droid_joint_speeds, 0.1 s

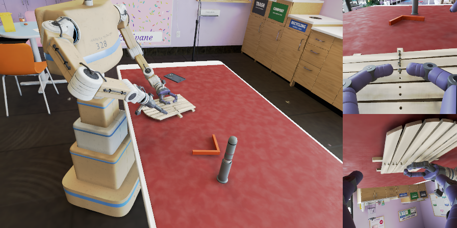R joints 70 40 -107 105 -14 -8 -9, 392 -58 107, 24 72 -65, -87 45 19, 110, tips 0 -64 146, 0 63 147. L joints 8 28 -49 79 3 14 115, 439 106 41, 72 -67 -20, -68 -73 0, 17, tips 0 17 131, 0 -17 131. Torso joints 532. Base. Camera 693 -1058 758, -18 81 -56, 97 25 6

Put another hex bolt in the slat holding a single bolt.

[0.01, 0.00, 0.00, 0.01, -0.01, 0.00, 0.01, 0.13, 0.000, 0.000, 0.000, 0.000, 0.000, 0.000, 0.20, 0.24, -0.33, 0.21, 0.08, -0.11, -0.45, 0.87, 0.000, 0.000, 0.000, 0.000, 0.011, 0.001, -0.003, 0.000, 0.000, 0.00]
